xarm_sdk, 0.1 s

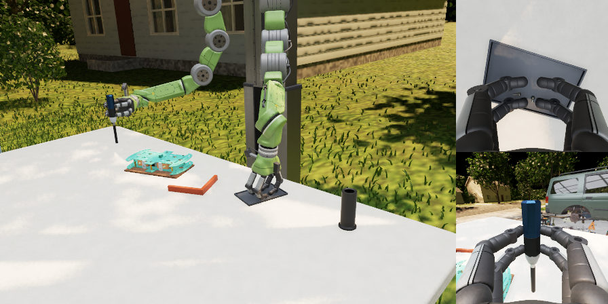R 592 -235 222, 84 54 1, 54 -84 1, 21, tips 19 -18 145, 18 18 144, -18 18 145, -18 -18 144. L 438 445 2, 1 -15 -99, -100 -1 0, 12, tips 18 14 131, 18 -14 131, -18 -14 129, -18 13 129. Base. Camera 1262 1208 550, -63 -70 -33, -73 68 -5
right.set_servo_cartesian([591.8, -234.7, 221.6, 23.0, -89.1, -170.0])
right.set_gripper_position(140)
right.move_thumb(18.8, -18.3, 145.0)
right.move_index(18.4, 18.5, 144.4)
right.move_middle(-18.4, 18.5, 144.6)
right.move_ring(-18.4, -18.3, 144.4)
left.set_servo_cartesian([438.3, 444.9, 1.7, -179.7, -8.5, -89.5])
left.set_gripper_position(83)
left.move_thumb(18.5, 14.1, 130.5)
left.move_index(18.4, -14.2, 130.6)
left.move_middle(-18.4, -13.5, 129.1)
left.move_ring(-18.4, 13.4, 128.9)
base.move(0.0, 0.0, 0.0)

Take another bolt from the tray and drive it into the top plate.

right.set_servo_cartesian([592.3, -234.3, 222.0, 27.2, -89.1, -174.2])
right.set_gripper_position(39)
right.move_thumb(18.7, 4.9, 134.1)
right.move_index(18.4, -17.5, 124.4)
right.move_middle(-19.4, -17.1, 124.5)
right.move_ring(-18.4, 17.7, 124.3)
left.set_servo_cartesian([436.0, 443.2, -3.4, -180.0, -9.1, -89.5])
left.set_gripper_position(7)
left.move_thumb(18.5, 9.1, 127.5)
left.move_index(18.4, -6.2, 126.6)
left.move_middle(-18.4, -7.5, 127.0)
left.move_ring(-18.4, 7.4, 126.9)
base.move(-0.1, 0.0, 0.0)
